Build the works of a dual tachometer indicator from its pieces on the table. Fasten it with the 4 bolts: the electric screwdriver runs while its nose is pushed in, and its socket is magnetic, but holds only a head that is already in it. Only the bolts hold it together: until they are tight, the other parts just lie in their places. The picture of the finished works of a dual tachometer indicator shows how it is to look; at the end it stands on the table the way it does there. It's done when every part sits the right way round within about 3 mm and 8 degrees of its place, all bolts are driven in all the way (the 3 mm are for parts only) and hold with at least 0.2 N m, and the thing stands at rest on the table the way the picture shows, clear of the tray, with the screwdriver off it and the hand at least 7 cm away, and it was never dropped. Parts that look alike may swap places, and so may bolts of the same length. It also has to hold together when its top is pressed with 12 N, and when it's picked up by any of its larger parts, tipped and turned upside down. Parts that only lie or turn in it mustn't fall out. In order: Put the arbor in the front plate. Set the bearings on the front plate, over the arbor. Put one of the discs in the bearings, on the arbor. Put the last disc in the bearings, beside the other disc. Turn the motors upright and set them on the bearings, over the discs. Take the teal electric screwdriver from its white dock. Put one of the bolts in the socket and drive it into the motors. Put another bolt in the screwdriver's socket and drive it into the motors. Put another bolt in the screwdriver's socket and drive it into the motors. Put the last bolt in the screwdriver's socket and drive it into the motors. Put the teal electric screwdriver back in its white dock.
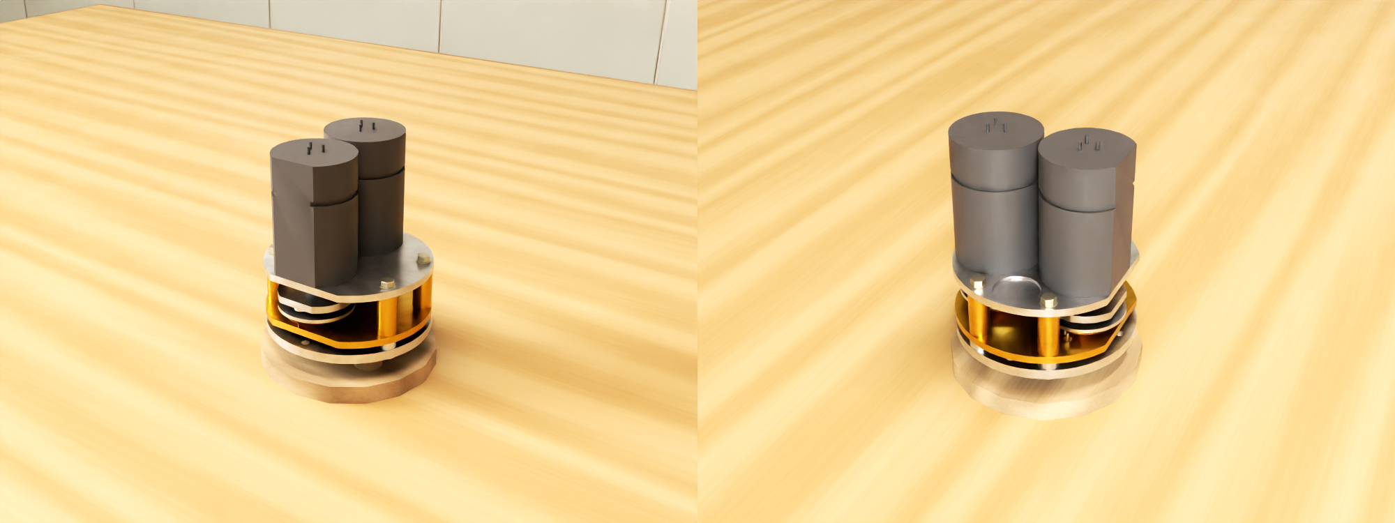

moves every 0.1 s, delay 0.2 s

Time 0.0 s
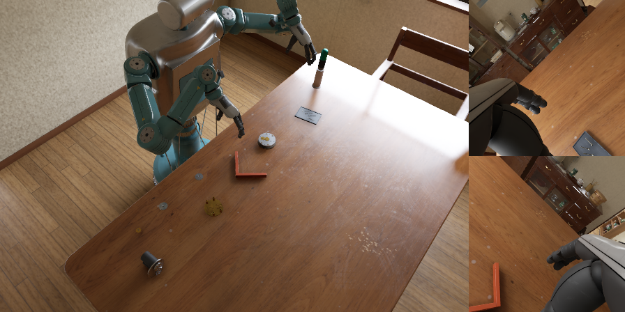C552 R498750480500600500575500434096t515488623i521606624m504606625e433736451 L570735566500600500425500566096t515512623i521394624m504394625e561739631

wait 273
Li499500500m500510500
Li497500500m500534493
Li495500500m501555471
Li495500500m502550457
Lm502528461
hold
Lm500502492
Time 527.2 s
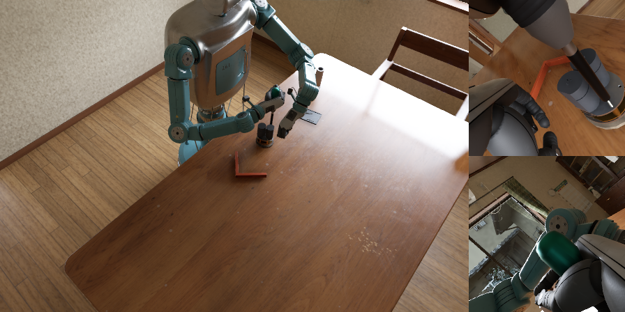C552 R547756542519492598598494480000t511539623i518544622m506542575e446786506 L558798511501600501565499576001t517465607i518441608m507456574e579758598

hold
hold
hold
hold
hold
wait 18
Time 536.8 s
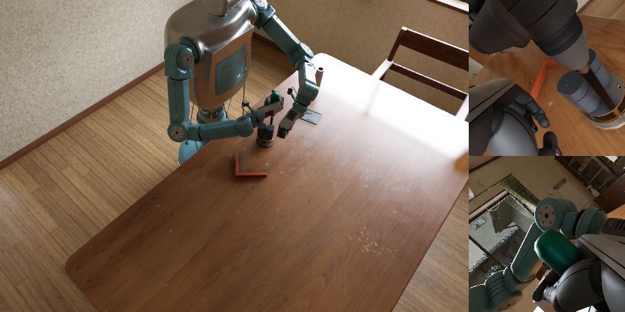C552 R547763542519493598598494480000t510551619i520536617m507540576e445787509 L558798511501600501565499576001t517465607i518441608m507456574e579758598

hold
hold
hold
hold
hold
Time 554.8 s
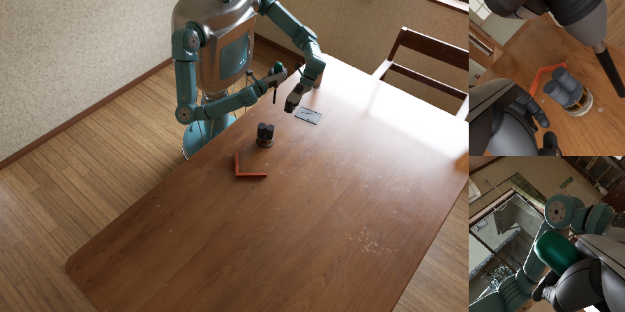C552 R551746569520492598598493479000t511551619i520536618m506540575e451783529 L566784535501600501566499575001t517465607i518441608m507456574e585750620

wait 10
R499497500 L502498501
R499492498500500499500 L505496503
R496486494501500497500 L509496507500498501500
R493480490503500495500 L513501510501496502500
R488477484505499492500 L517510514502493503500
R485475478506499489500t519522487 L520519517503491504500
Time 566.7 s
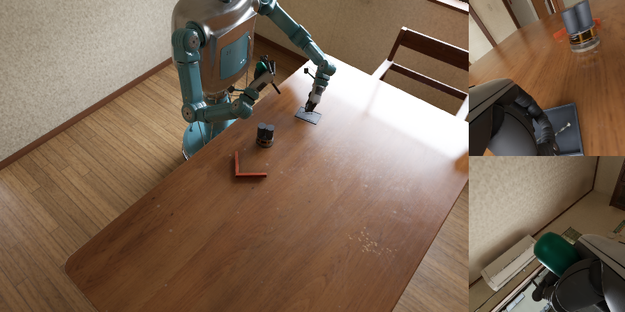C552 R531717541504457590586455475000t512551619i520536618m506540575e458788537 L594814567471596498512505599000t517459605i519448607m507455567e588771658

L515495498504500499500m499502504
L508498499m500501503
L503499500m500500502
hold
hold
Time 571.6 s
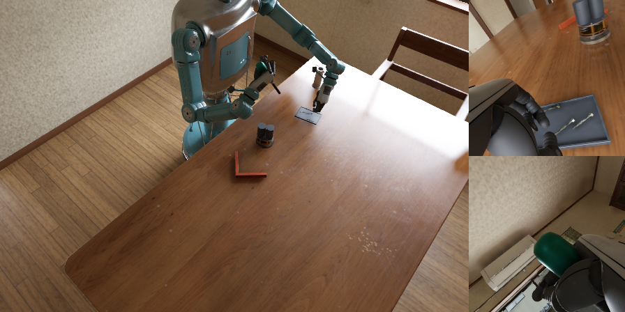C552 R531717541504457590586455475000t512551619i520536618m506540575e458788537 L599812566472596504511499599002t517466606i518441608m506457574e590768654

L479508500502496500500
L481509500502496500500
L486509500502497501500
L491509500
L496507500
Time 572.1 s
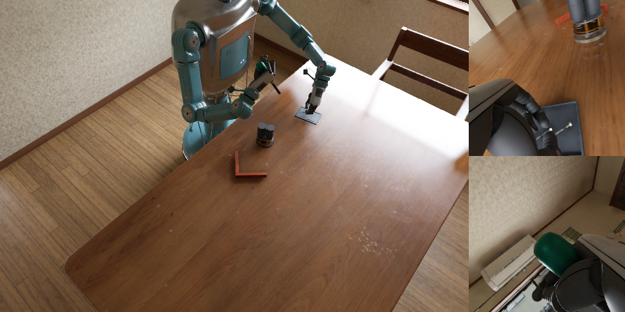C552 R531717541504457590586455475000t512551619i520536618m506540575e458788537 L590817566471596506505495600002t517466606i518441608m506457574e587772656

L498505501
hold
L500501500
hold
hold
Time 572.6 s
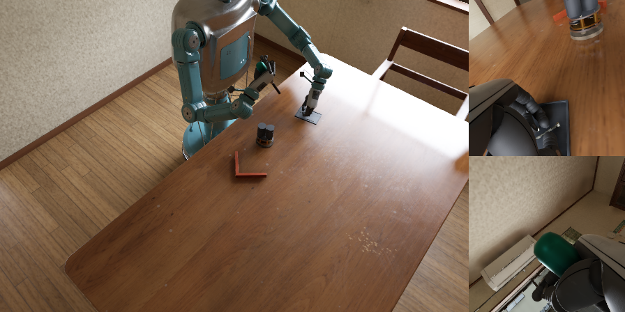C552 R531717541504457590586455475000t512551619i520536618m506540575e458788537 L588819566471595506504495600002t517466606i518441607m506457574e586773656

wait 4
L500502500i500500501
L500504500
L499505501
L499504501501500500500
hold
Lt500499500i499500501
Li500501500
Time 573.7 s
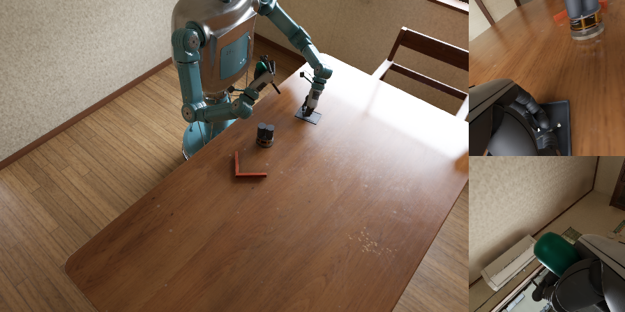C552 R531717541504457590586455475000t512551619i520536618m506540575e458788537 L588820566471595506504495600001t517465606i518442607m506457574e586773656

Lt501495498i501504499m500500497
Lt501492496i501507497
Lm500500497
Lt501494498i501505499m500500497
Lm500500497
L500503501t500495498i501505498m500500497
L499504501t500494498i500506498m500500497
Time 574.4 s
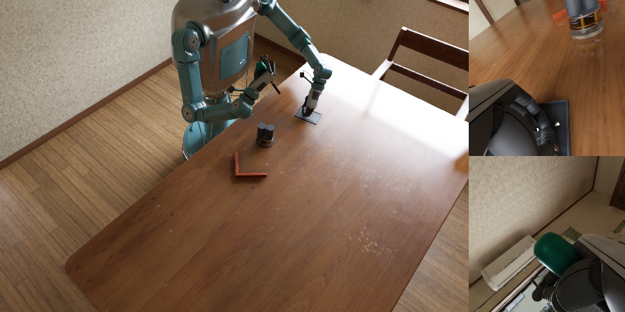C552 R531717541504457590586455475000t512551619i520536618m506540575e458788537 L588820566471595506504495600000t518460604i520447606m506457570e586773656

Lt500494497m500500497
Lm500500497
L500504502m500500497
Lm500499498
Lm500499498
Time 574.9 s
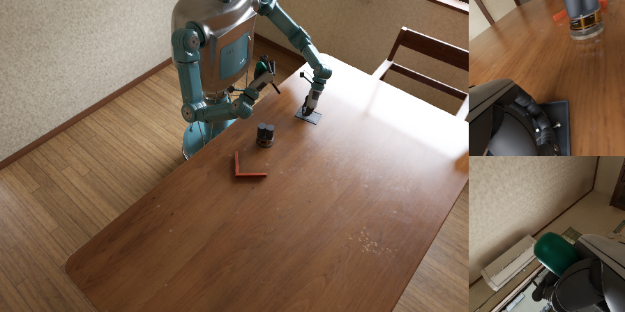C552 R531717541504457590586455475000t512551619i520536618m506540575e458788537 L588820566471595506504495600000t518460605i519447606m506457565e586773656

hold
Lm500499499
hold
Li501506497
Li501505497e491508498
L500503502t500496498i501504498
L499501502t500497499i500503499
L499498502t500498499i500502499
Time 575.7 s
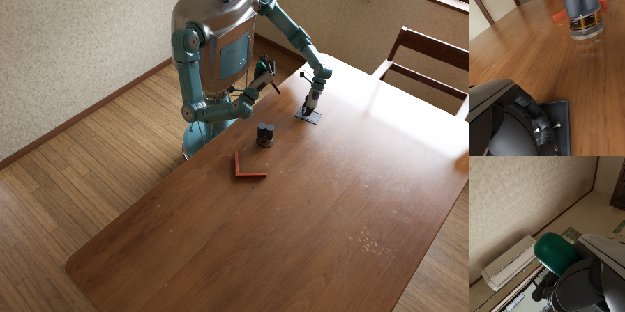C552 R531717541504457590586455475000t512551619i520536618m506540575e458788537 L588820566471595506504495600000t518460605i519447606m506455563e584775655

L499494501
L500490501
L500489500t500499499i500501499m500500501
L500491500t500499500
L501493500
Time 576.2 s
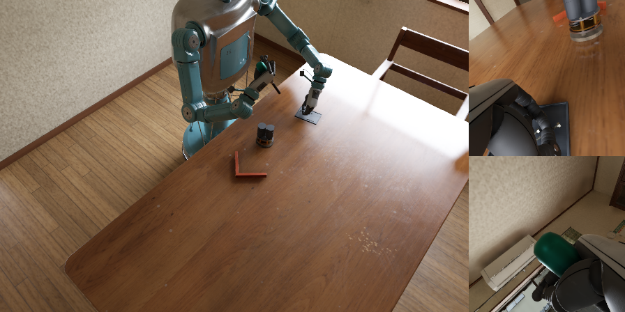C552 R531717541504457590586455475000t512551619i520536618m506540575e458788537 L588817567471595507504494600000t518460605i519447607m506455563e585774656

L501496500i500502499m500501501
L500498500m500501502
hold
hold
hold
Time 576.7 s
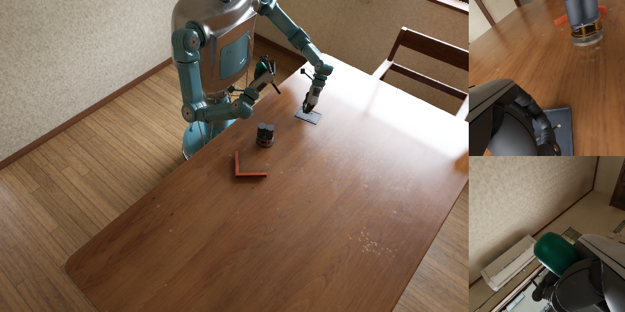C552 R531717541504457590586455475000t512551619i520536618m506540575e458788537 L588815567471595507504494600000t518460605i519447607m506456565e586773656

hold
L499499500500499501500m500500501
L497496499499498503500
L494493498497496506500
L490489498495493511500
R501500501 L486485498494491515500
R503501504 L483481497492489519500
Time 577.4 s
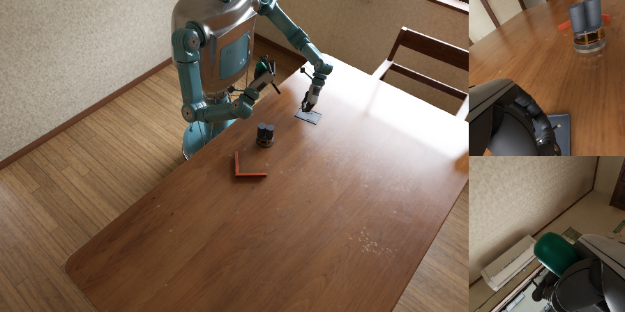C552 R531717541504457590586455475000t512551619i520536618m506540575e458788537 L585812566462593501499498600000t518460605i519447607m506456566e584775657

R507503509 L483479498492487521500
R513505516 L486478500492487521500
R519508523 L490477502492487521500
R525510529 L494475504492487521500
R529512532 L497473506492487522500
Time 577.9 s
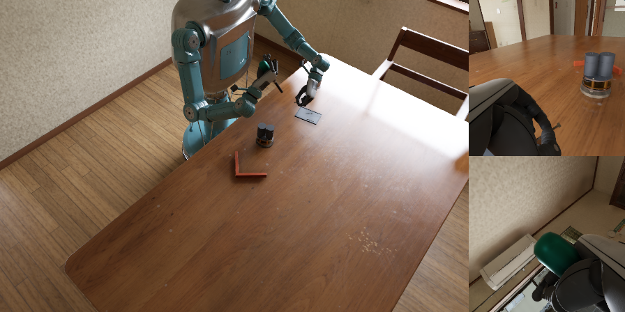C552 R536719547504457590586455475000t512551619i520536618m506540575e461789541 L576800564435573478476508597000t518460605i519447607m506456566e579780665

R530512534e516504516 L500472508492487522500
R528512532e512501508 L502473510493487520500
R525510529e510500505 L503476510494489518500
R521509523 L504481509495491515500
R515507517 L503487506497494510500
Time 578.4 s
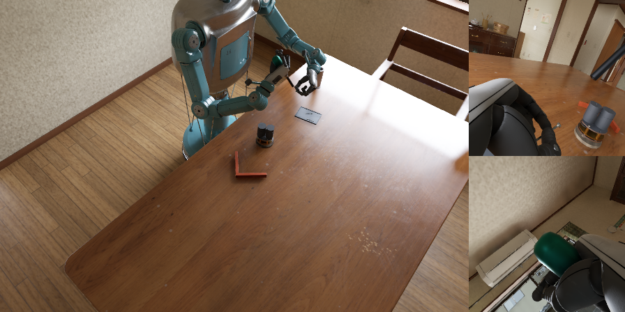C552 R551726564504457590586455475000t512551619i520536618m506540575e468791547 L576785567422542453452506587000t518460605i519447607m506456566e572785675

R508504510 L502492504498496506500
R503501504 L500497501
L500499500
R500500500
hold
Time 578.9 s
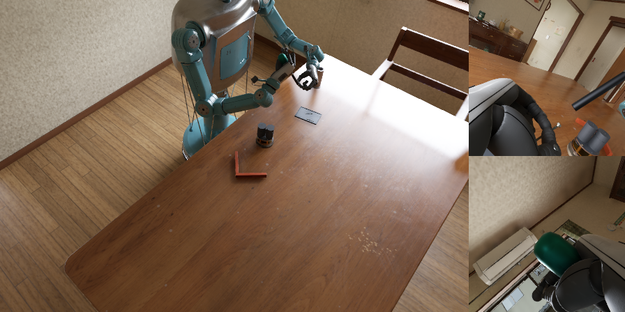C552 R555728568504457590586455475000t512551619i520536618m506540575e471791550 L577781569421532447445504584000t518460605i519447607m506456566e570786677

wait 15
L500499500501502501500
L500499499502505503500
L500499498503509505500
L500499497504513506500
L500497497505516507500
